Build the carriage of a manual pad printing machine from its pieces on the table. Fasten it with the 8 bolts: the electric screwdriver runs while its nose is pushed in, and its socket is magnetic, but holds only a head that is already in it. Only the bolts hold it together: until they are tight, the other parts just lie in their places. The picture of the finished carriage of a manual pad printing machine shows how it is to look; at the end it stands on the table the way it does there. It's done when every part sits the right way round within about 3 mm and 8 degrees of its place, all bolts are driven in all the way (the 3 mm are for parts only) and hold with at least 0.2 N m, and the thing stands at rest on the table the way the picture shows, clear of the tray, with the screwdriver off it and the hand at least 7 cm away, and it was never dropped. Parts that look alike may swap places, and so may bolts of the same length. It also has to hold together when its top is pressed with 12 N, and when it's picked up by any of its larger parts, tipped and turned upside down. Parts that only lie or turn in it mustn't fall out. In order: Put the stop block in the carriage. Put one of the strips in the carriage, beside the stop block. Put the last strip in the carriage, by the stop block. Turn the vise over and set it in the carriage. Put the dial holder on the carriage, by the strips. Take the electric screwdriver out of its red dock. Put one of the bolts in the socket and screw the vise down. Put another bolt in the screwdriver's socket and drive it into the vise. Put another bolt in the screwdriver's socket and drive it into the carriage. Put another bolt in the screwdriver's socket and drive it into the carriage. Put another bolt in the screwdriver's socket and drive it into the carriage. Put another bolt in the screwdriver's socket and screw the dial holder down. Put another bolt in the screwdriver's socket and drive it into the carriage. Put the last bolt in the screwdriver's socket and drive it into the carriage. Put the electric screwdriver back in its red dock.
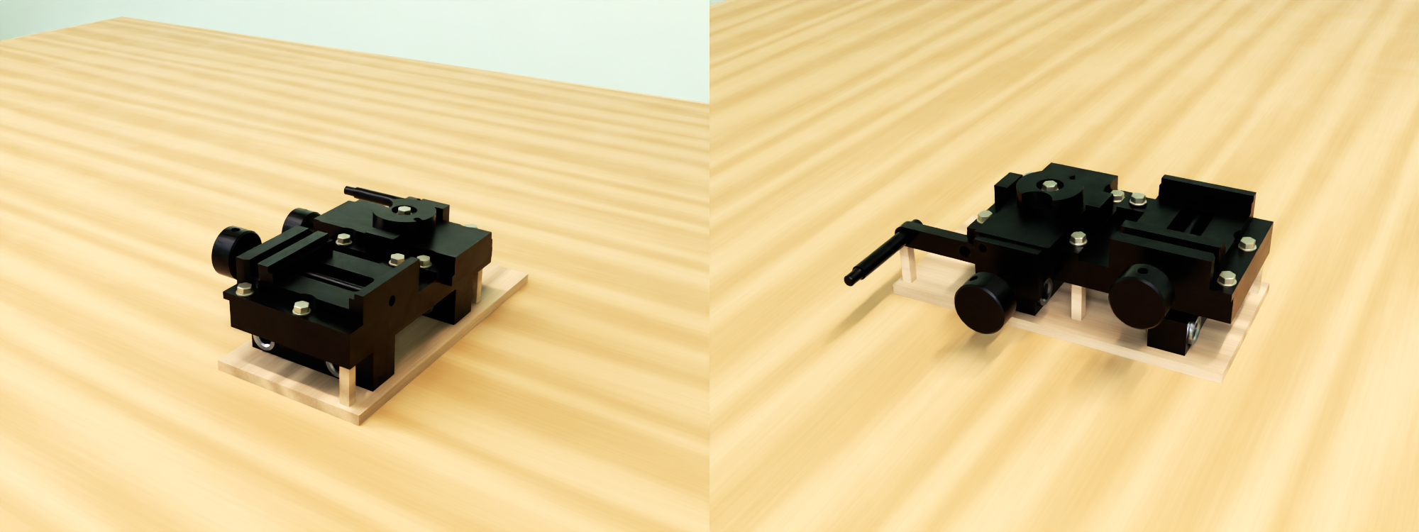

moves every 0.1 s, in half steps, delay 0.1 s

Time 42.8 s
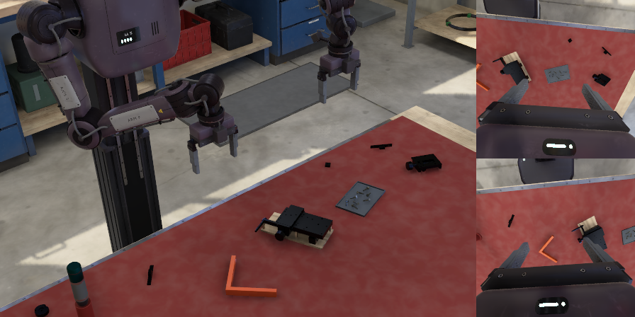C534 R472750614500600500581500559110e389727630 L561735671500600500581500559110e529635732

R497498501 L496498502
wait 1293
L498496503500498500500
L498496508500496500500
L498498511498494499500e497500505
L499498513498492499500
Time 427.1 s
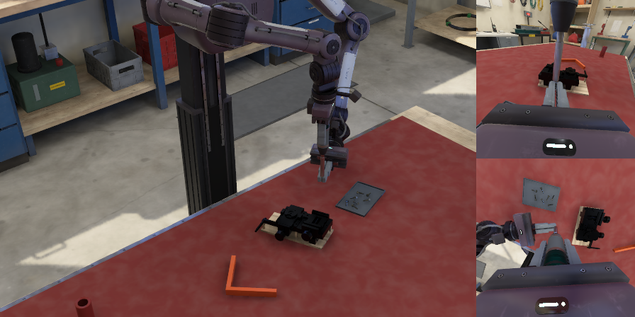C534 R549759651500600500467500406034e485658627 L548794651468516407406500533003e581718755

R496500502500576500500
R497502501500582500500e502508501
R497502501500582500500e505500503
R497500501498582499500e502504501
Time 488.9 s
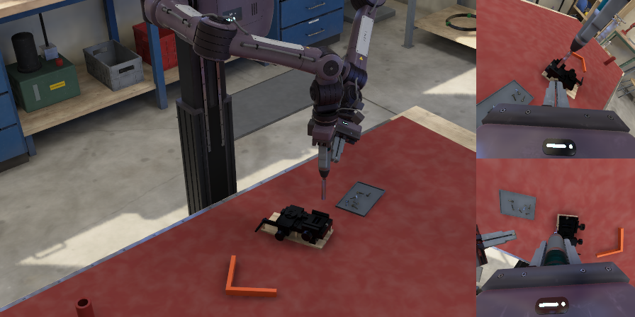C534 R547759631501600499468500405034e478663622 L555781653470542414407467516003e594700766

R495470588e521466515 L468554506448518466500
R496476584 L471558506453512469500
R495488570502498501500 L473548495465506476500
R499498544 L479528478481502486500
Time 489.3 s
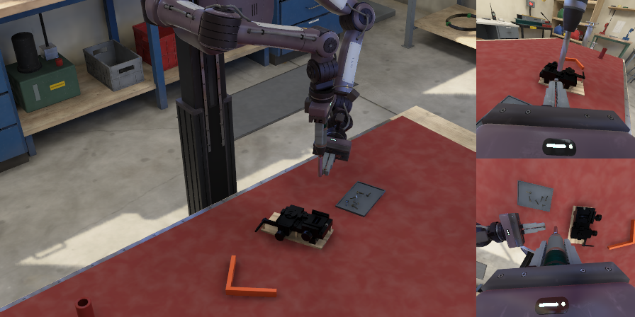C534 R547754647500600499468500405034e481659624 L550792654468519407405494532003e586713761

R498506522 L485516474
R498502508
L498500499500500500500
hold
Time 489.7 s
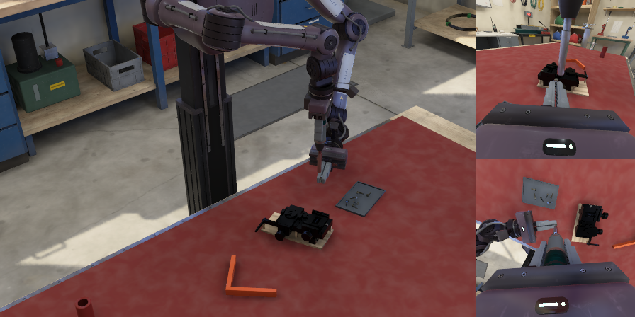C534 R547756651500600500468500405034e483659625 L547795650468516407405499532003e580719756

hold
hold
hold
hold
hold
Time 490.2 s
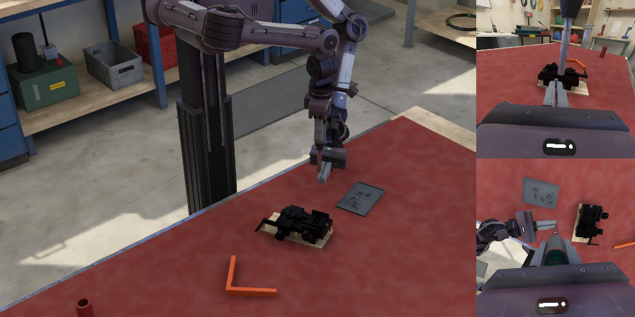C534 R547755652500600500468500405034e483659625 L547795651468515407405499532003e580719757

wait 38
R497498501
R502502497
R507506493
R506508494500502500500
R501508498
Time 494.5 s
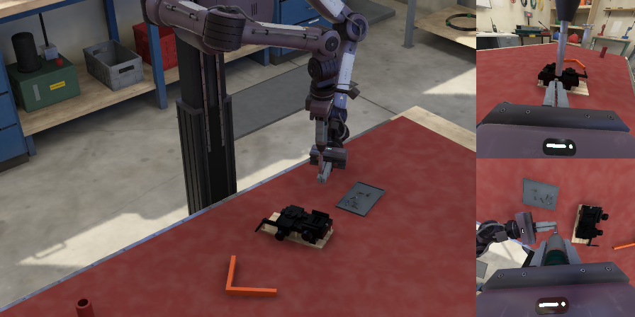C534 R548757651500600500468500405034e484660626 L547795651468515407405499532003e580719757

R497504501
hold
hold
hold
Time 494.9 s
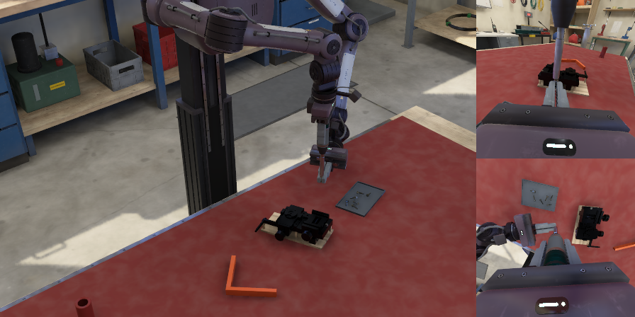C534 R548758650500600500468500405034e484661626 L547795651468515407405499532003e580719757

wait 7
R496498502
hold
R495500504
R496500502
R496502502
R497502501
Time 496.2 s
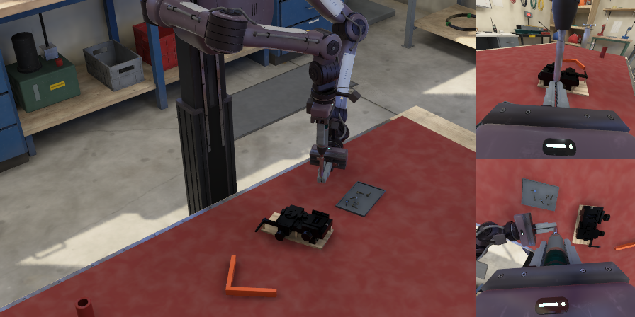C534 R548759651500600500467500405034e484662626 L547795651468515407405499532003e580719757

R497502501501494498500
R497500501501486498500
R497496501500494500500
R498496503500520500500
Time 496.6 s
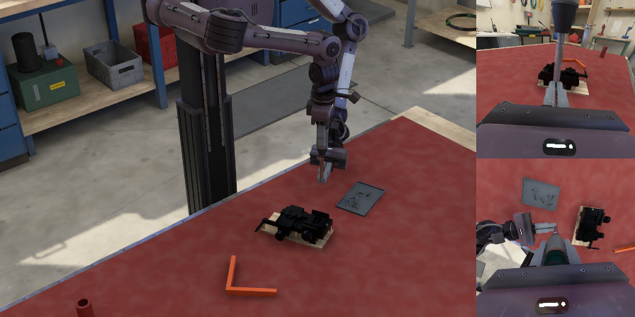C534 R548760651500600500473500404034e484661626 L548795651468515407405499532003e580719757

hold
R496498502501488498500
hold
R496496500501512498500
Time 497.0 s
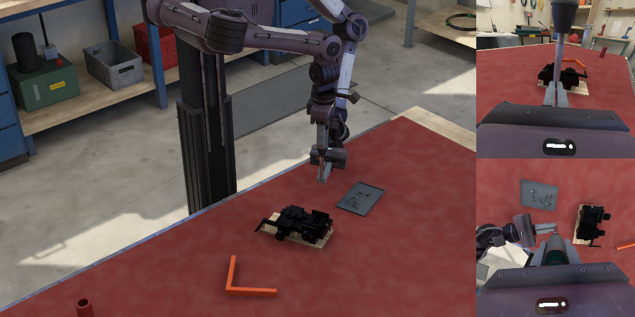C534 R548760651500600500471500404034e484662626 L548795651468515407405499532003e580719757

R496496500
R496498500500488500500
R497498501500484500500
R499498502500512500500
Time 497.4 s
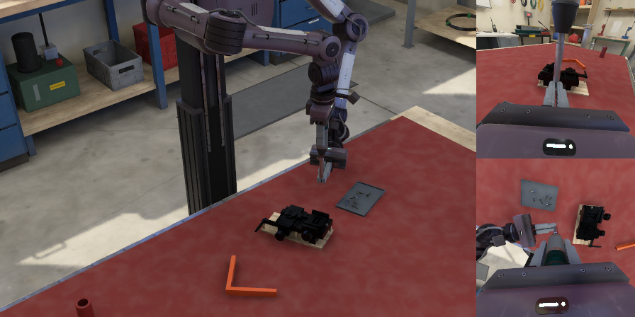C534 R548760651500600500469500405034e484662626 L547795651468515407405499532003e580719757

R499496502500522500500
R497496501501502498500
R497498501501488498500
hold
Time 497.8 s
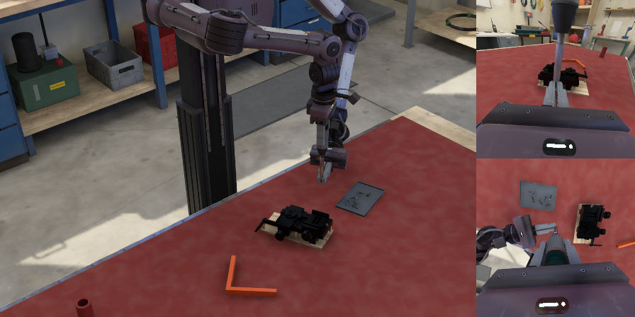C534 R548760651500600500464500407034e484662626 L548795651468515407405499532003e580719757

hold
R497496501
hold
hold
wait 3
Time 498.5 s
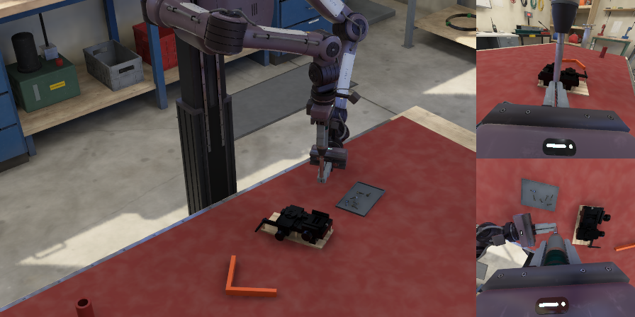C534 R548760651500600500467500405034e484662626 L547795651468515407405499532003e580719757

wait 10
L497498501500500500515
L497498501500500500513
hold
hold
hold
hold
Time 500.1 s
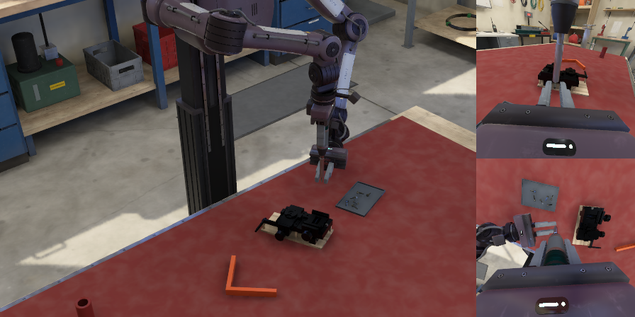C534 R548760651501600500467500405034e484662626 L547795651468515407405499532016e580719757

hold
hold
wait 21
R496496500 L498498503501500498494
R492490479e495488497 L511498521504500498500
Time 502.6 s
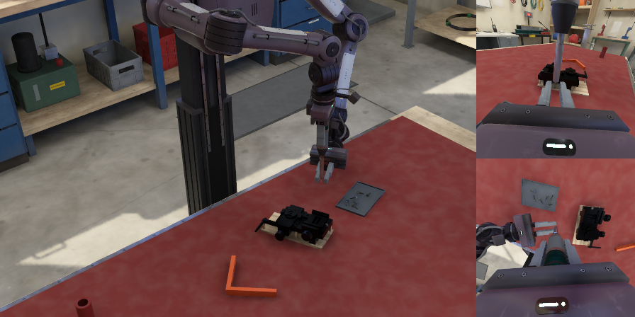C534 R548760651501600500467500405034e484662626 L547795651468515407405499532016e580719757

R489486453 L525496539508500495500e524470522
R490492433e481490489 L540502534523502486500
R490500421 L550510519541504476500e563434513
R490500412e485494491 L555508506548506471500
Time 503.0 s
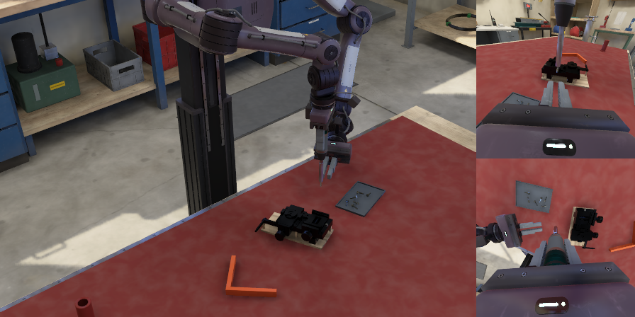C534 R547758639501600500467500405034e479660623 L555795657469530410406502533010e589708760

R483506410 L545514507554508470500e550436491
R487500410e490496494 L547508503554508470500
R488508413 L544514513557510472500e531456465
R493508416e509506505 L551506508555510471500
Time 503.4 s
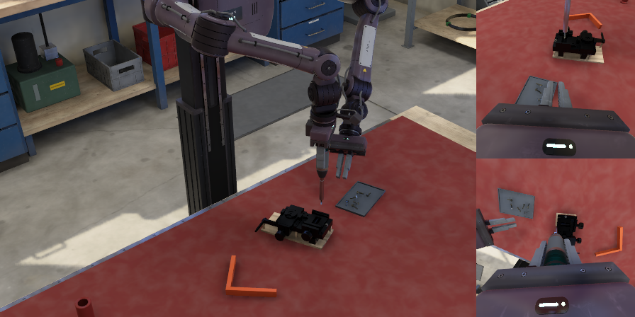C534 R545760619501600501467501405034e476660621 L566798658476569432409509541010e597695756

R490516428 L548510513557510472500e515476429
R496516449e515514509 L549506509556510473500
R494526475 L546512514557512476500e494492395
R498512492e514510508 L550506507553512478500
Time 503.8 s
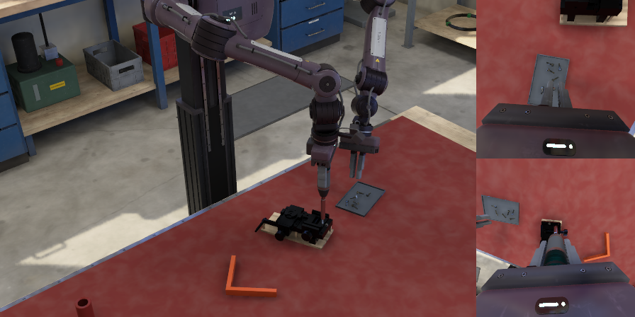C534 R544765605501600501467501405034e478664622 L577800661489594468415507552010e599689739

L549510511549510481500e470502388
L536512503533506488500
L517526503519502493500
L505516499507502497500
